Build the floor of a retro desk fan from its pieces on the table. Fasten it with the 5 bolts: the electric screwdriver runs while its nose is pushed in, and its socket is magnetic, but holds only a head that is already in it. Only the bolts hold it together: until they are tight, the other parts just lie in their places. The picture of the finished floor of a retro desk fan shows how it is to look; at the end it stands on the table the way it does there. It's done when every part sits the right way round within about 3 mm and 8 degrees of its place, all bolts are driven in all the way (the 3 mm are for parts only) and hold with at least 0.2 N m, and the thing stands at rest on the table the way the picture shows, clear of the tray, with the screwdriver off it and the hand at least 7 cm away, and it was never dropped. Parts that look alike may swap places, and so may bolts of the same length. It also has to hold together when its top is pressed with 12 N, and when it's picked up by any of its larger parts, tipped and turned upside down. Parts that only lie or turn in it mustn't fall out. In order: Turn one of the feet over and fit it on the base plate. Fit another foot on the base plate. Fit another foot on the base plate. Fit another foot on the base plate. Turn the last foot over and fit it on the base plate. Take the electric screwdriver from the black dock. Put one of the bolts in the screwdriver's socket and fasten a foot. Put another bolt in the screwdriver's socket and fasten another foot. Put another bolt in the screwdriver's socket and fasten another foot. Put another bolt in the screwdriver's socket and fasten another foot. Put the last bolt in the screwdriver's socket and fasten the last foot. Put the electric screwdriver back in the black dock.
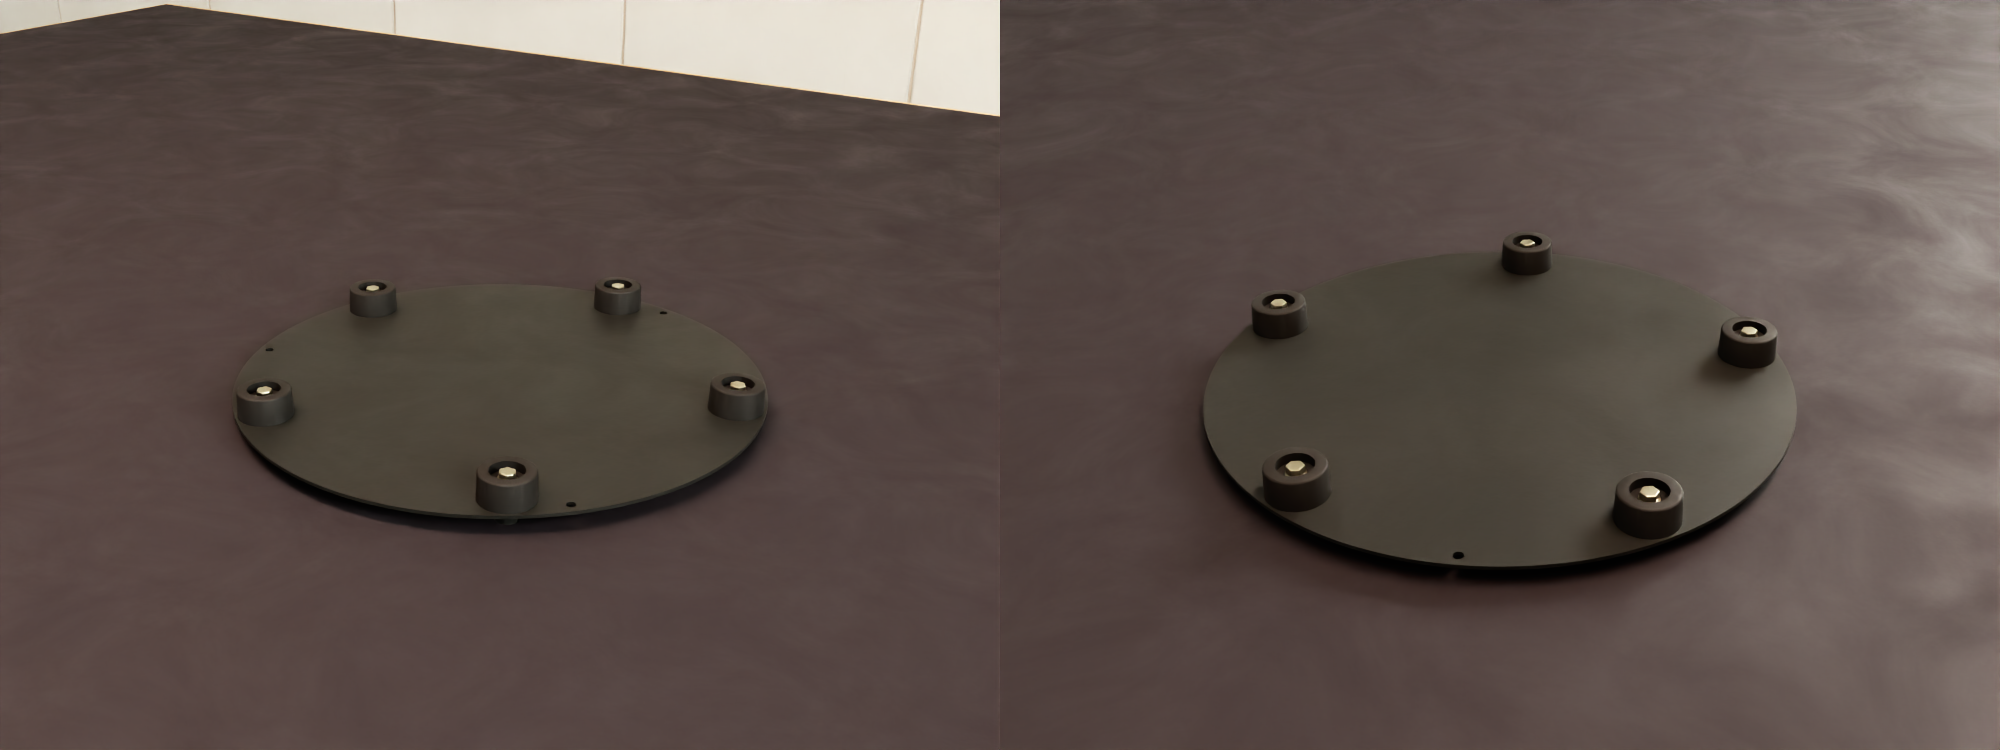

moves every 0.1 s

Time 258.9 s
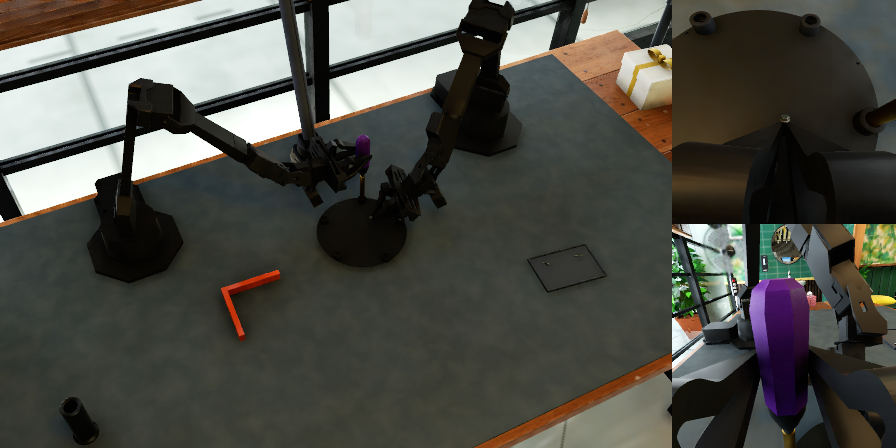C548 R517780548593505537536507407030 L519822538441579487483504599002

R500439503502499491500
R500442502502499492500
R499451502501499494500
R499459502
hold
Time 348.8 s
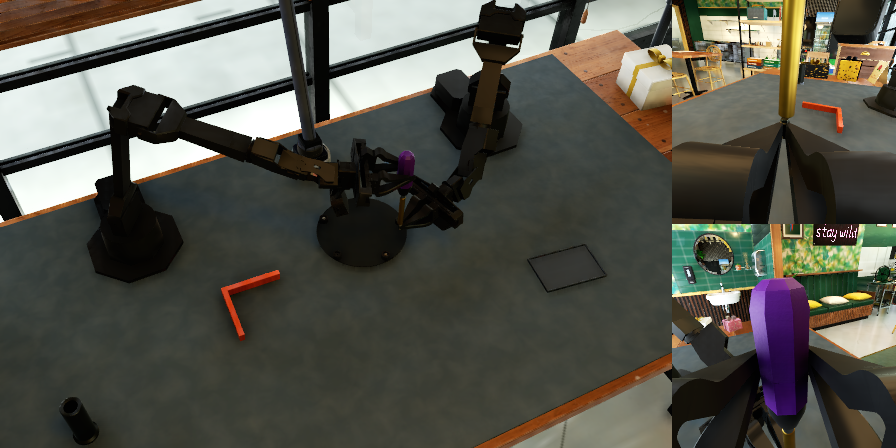C548 R533745499599508506505510401030 L528789503424516437437505577002

R499492504
R499492504
R499492504
R499492504
R499494504
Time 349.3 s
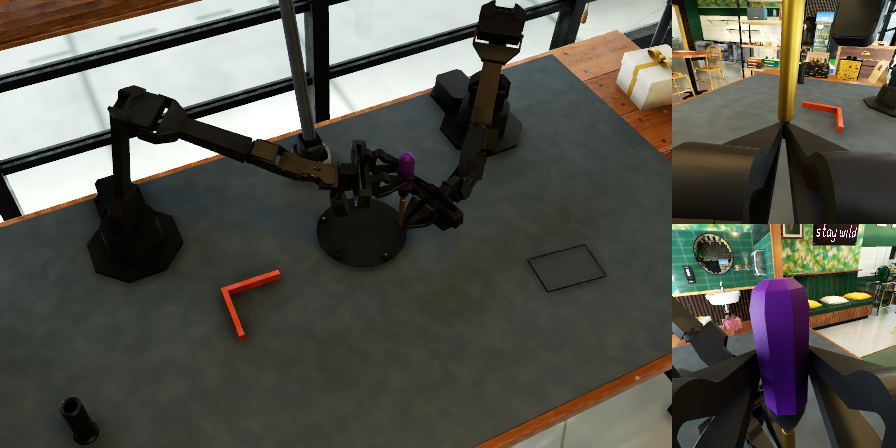C548 R534746499599508506505510401030 L528790503424516437437505577002

R499495503
R499496503
hold
hold
hold
hold
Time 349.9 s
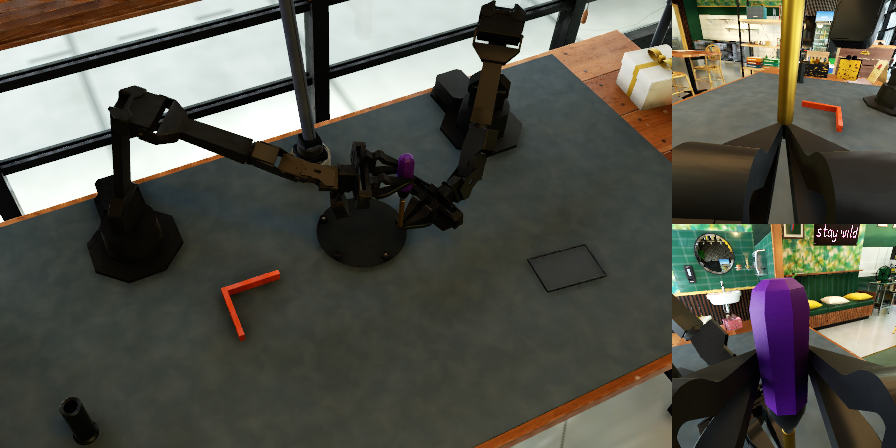C548 R534747499600508506505510401030 L528790504424517437437505578002

hold
hold
hold
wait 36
L503491497498498501514
R499491502
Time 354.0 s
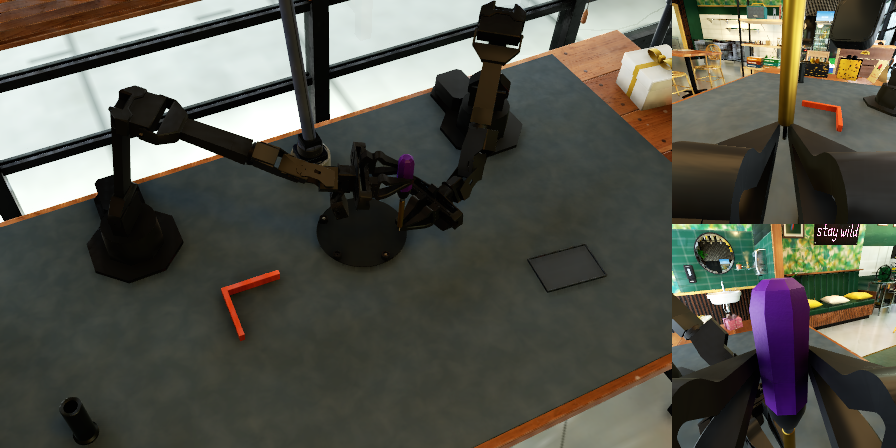C548 R534748499599508506505510401030 L529790504424517437437505577011

R499489503
R499486503499500497500 L502488499497500501500
R499485503 L502484501496501501500
L505483504
R498483504500499496500 L509482507497501501500
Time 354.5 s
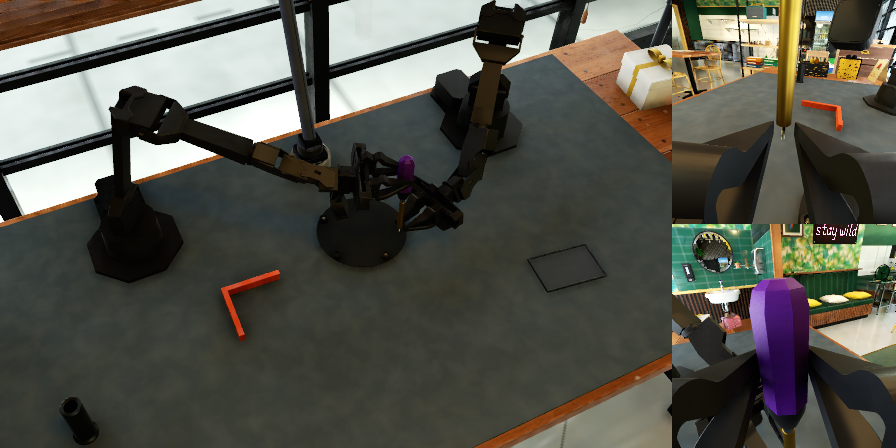C548 R534748499599508506505510401030 L529790504424517438437505578016

R494476503499499495500 L509482509499504501500
R488467502499499493500 L506484510501509499500
R479465503 L495497512506516494500
R471462503499499492500 L483511514511522487500
R462464503498499491500 L473521512513525479500
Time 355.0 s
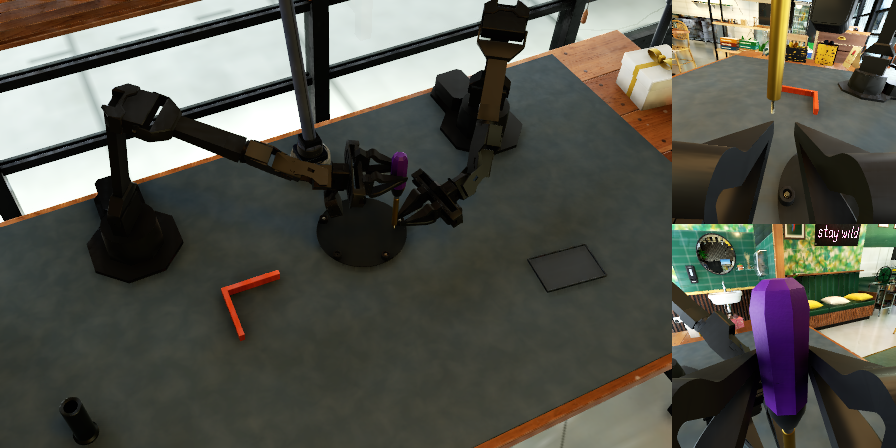C548 R530746500600507507506510401030 L529792509417526451449500586016

R456470503 L468533509514526471484
R452476504499499492500 L465538506511525465500
R450480505499500492500 L463538503507522463500
R451486505499500492500 L465535499501517466500
R453492504 L468530495496512471500
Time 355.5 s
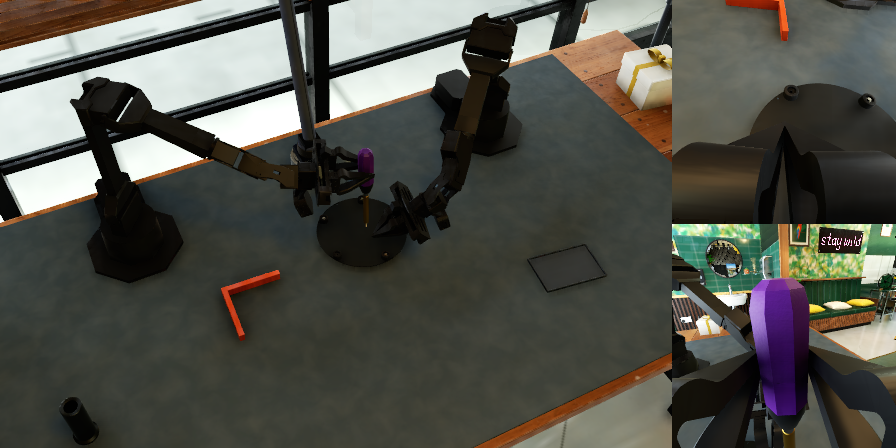C548 R513746502600503507507507401030 L516811513430570485477497597000

R458500503500501493500 L473525493494508480500
R464508502 L478520492495505488500
R473520501501502496500 L484515493496503494500
R482529499501502498500 L489510494497502498500
R489532499501502499500 L493505496
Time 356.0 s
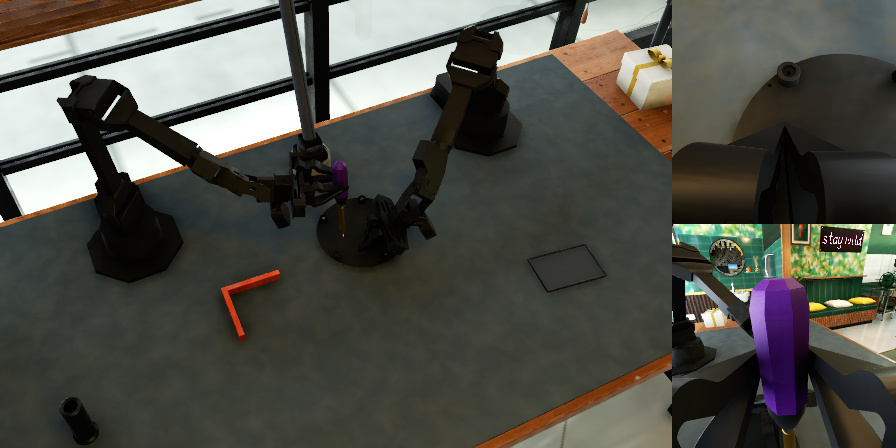C548 R502756503600502506506507400030 L510821513441580487483503599000

R496534500501501500500 L495502498498502500500
R499531501501501500500 L495501498
R501524501 L496502499499501500500
R501516503
R501510504500500498500
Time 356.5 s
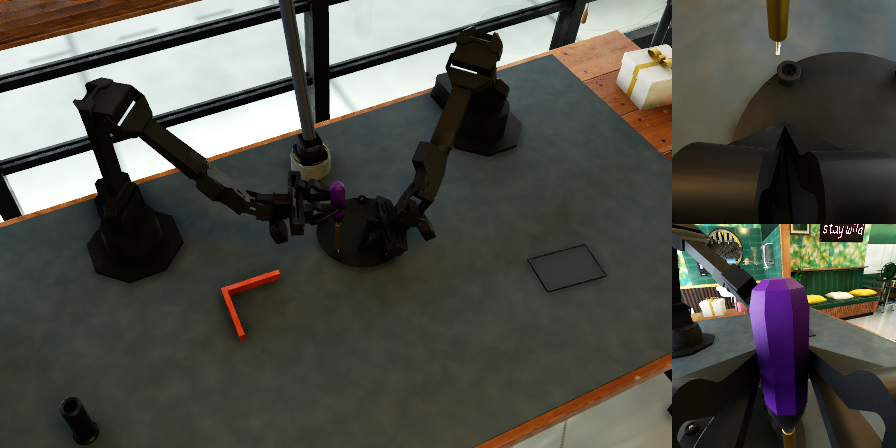C548 R501772502600505504504508400030 L510822513441580487484504599000

R500505505 L496503500
R500501505
R500498505500500497500
R501496504 L497503500
hold
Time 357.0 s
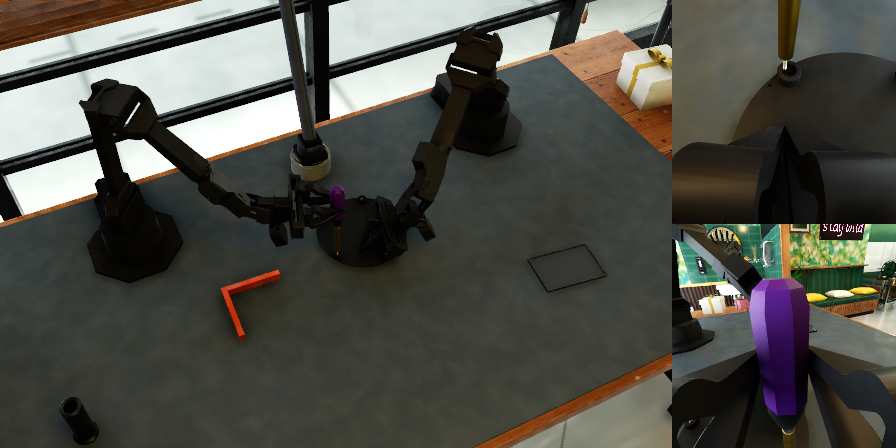C548 R501775503600506504503508400030 L510822513441580487484504599000

R501493503
hold
hold
hold
hold
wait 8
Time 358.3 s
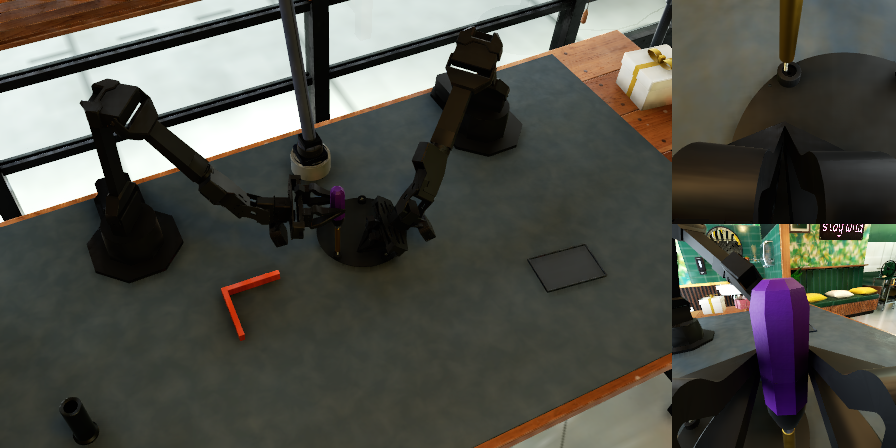C548 R501775503600506503503508400030 L510822513441580487484504599000

hold
hold
hold
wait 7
R500493504
R500494505
